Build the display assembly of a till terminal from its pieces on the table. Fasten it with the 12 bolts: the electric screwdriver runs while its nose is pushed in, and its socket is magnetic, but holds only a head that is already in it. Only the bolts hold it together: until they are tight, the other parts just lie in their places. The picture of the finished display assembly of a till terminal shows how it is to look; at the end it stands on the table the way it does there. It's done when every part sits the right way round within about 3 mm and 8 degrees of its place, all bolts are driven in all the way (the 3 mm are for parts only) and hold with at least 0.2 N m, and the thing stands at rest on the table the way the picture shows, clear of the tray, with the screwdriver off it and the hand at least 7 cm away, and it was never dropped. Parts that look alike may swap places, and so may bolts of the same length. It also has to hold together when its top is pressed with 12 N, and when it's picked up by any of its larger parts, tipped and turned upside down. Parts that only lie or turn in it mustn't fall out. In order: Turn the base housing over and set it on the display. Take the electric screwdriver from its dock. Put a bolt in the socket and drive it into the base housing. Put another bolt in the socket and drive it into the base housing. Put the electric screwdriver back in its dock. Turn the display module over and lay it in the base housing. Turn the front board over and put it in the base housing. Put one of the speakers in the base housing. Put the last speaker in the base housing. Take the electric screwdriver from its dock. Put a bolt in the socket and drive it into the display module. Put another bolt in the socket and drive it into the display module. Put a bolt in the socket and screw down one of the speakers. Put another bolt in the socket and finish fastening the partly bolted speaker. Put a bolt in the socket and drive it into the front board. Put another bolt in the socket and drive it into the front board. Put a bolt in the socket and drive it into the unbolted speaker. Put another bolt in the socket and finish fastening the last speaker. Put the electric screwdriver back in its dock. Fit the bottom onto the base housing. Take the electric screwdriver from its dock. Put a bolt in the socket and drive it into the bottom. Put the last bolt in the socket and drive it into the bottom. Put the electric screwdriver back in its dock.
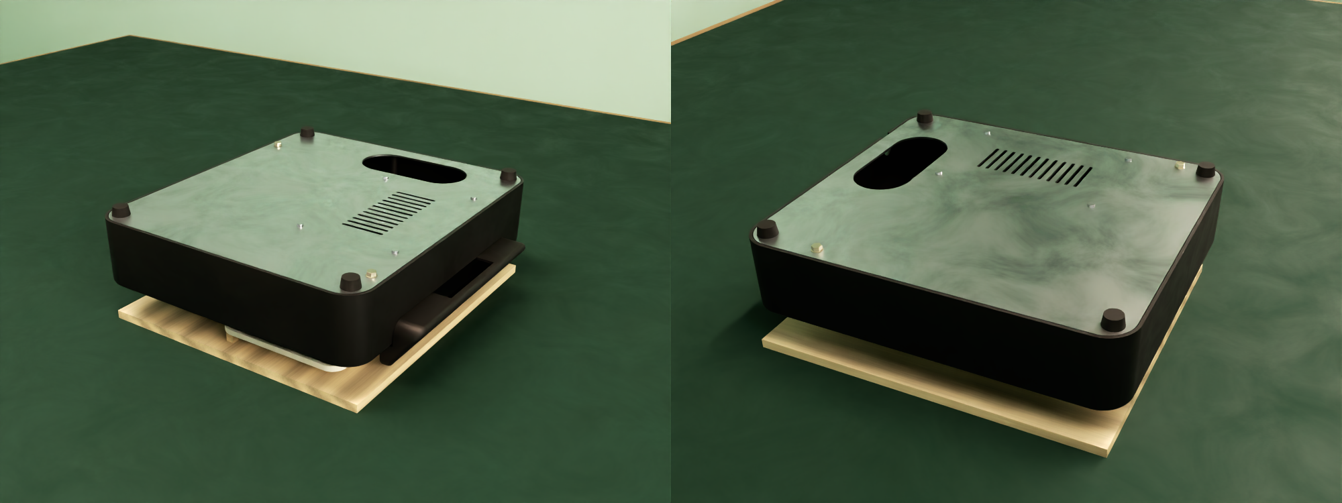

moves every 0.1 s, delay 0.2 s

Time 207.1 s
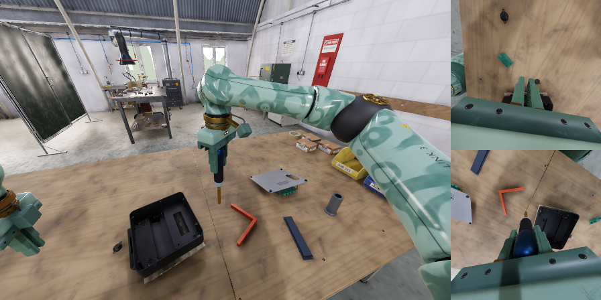C530 R495568340498600500446499416034e566524319 L388597299500600499467500595008e372560232 E481530

B504555543
B505557544
B505556543
B504552540
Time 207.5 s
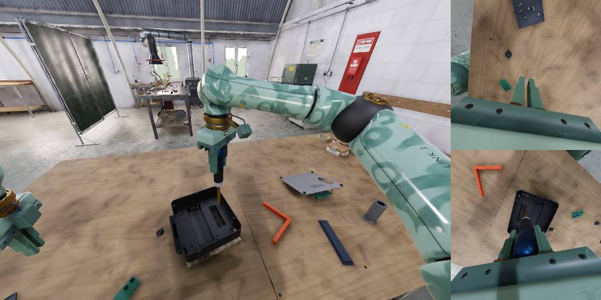C530 R495567340498600501446500416034e570524319 L388597299500600500467500595008e375560234 E481530

B504544534
B504533526
B502521516
hold
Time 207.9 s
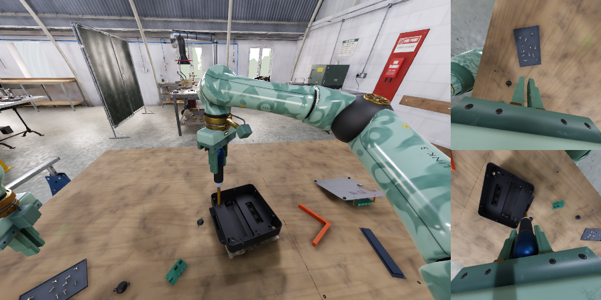C529 R496567340499600501445500416034e569524320 L388597299501600500467500595008e374560233 E481530

hold
hold
hold
hold
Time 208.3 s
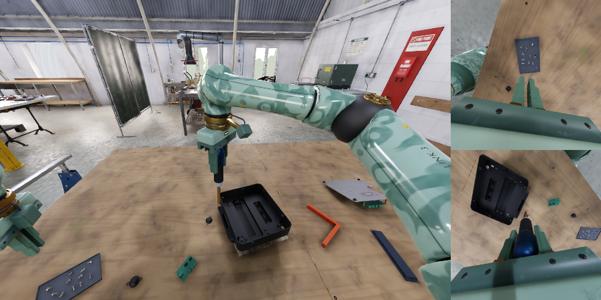C529 R495567340498600501445500416034e565524320 L388597299500600500467500595008e371560231 E481530

hold
hold
hold
hold
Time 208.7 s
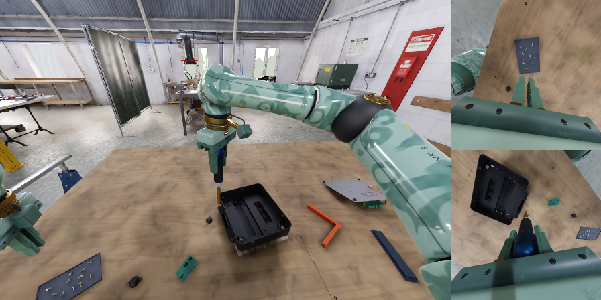C529 R496567340498600501446500416034e566524320 L388597299500600500467500595008e371560231 E481530

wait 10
E500502
E505518
E513547
E522578
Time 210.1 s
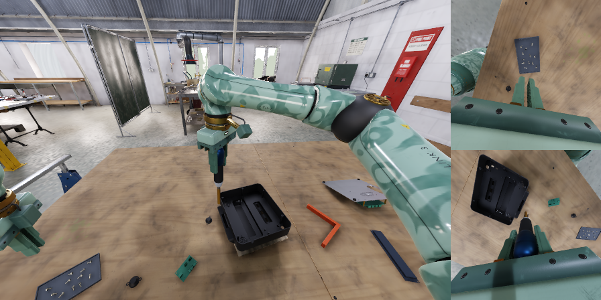C530 R496567340498600501446500416034e566524320 L388597299500600500467500595008e371560231 E481530

E528597
E527596
E521573
hold
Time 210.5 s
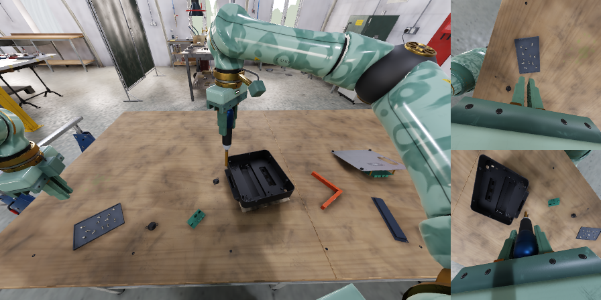C545 R504562342498600501439500420034e572518317 L394591309500600500475500597008e372554243 E485545

hold
hold
hold
hold
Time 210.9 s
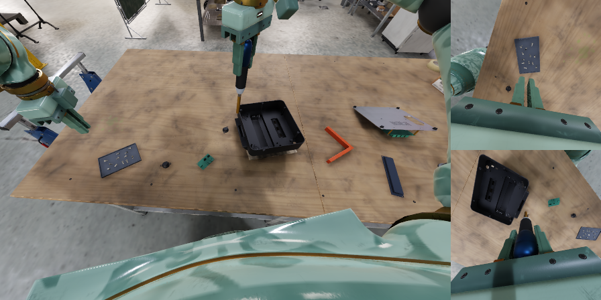C559 R512557345498600501434500425034e579514315 L400587320500600500482500598008e373550255 E489559

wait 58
L500500499
L498504499
L494511499
L490521500500499500500
L487531499
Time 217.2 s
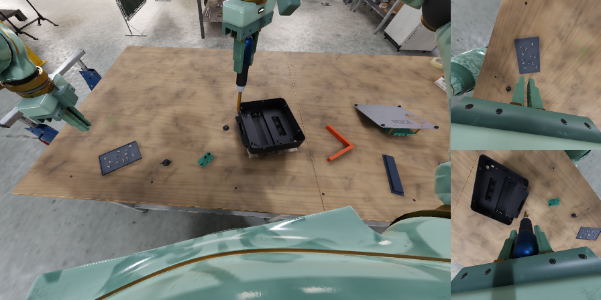C559 R512557345498600501434500425034e579513315 L399587320500600500482500598008e373550255 E489559

L484538499500499500500
L482540499501498500500
L482540499
L483539499501499501500
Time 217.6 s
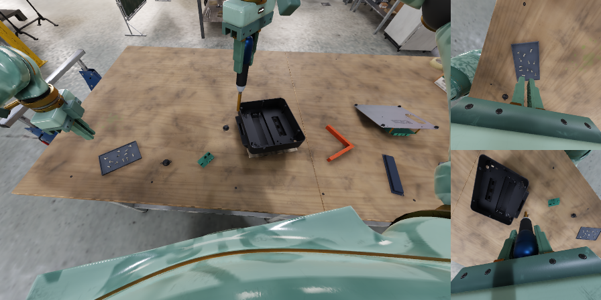C559 R512557345498600501434500425034e579513315 L394600320501600499481501598008e373556252 E489559

L486538500500499501500
L490535500
L494531500
L498525500
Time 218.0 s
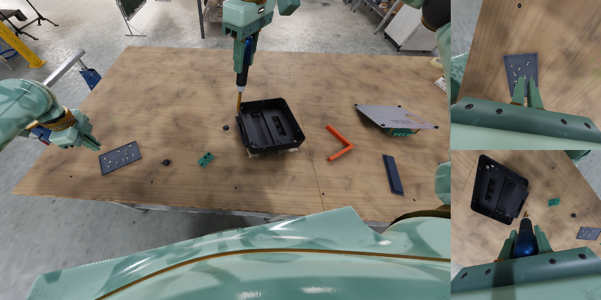C559 R512557345498600501434500425034e579513315 L387617320500600499479501598008e375564249 E489559

L500517500
L500510499
L500504499
hold
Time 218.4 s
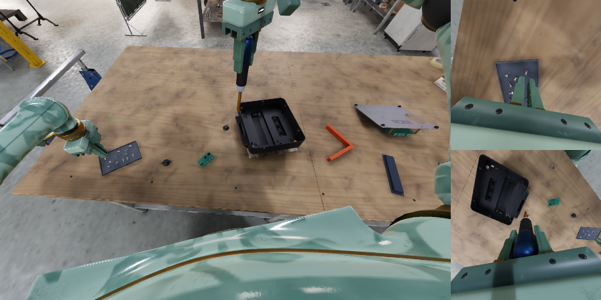C559 R512557345498600501434500425034e579513315 L385628320500600499479501598008e377569249 E489559

hold
hold
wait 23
L500501500
L499504500
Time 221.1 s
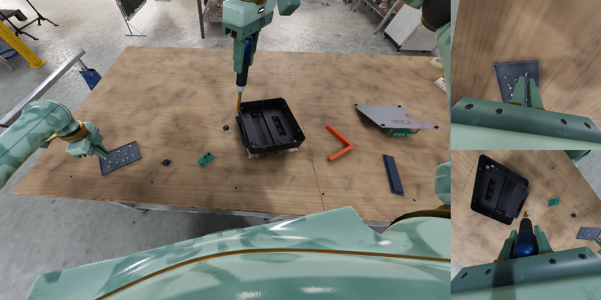C559 R512557345498600501434500425034e579513315 L385629320500600499479501598008e377569249 E489559

L499506499
L500506499
L500505499
L500505499
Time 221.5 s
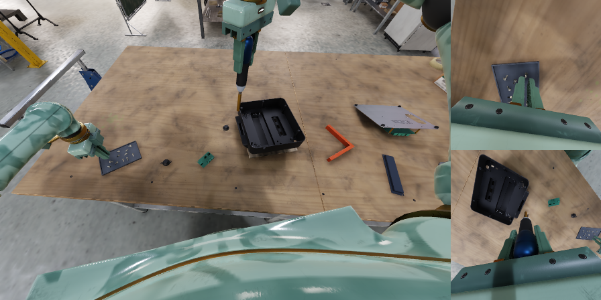C559 R512557345498600501434500425034e579513315 L385631320500600499479501598008e378570249 E489559

L500504499
L500504500
L500503500
hold
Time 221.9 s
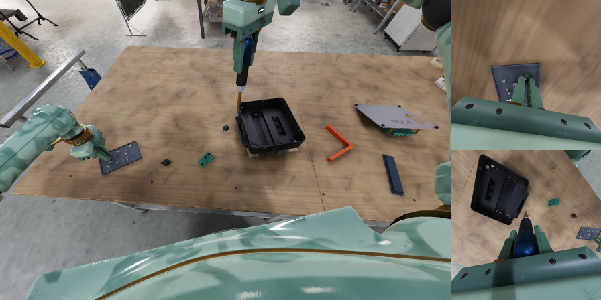C559 R512557345498600501434500425034e579513315 L385634320500600499479501598008e378571249 E489559

hold
hold
hold
hold
hold
hold
hold
L500500499
hold
L500501499
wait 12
L500502499500500500497
hold
